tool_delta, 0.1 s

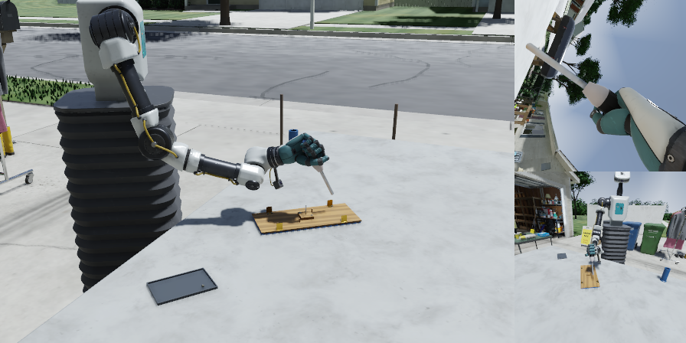R 184 480 1378, 57 -8 -82, 73 -40 55, 0, tips 35 64 102, 20 38 67, 5 36 68, -9 32 63, -23 34 57. Base. Camera 692, 0 35 94, 100 1 0

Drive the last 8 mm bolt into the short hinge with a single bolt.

R467481521516491504500t500501499i500509492m499509493r499509487l500509494 B500500500
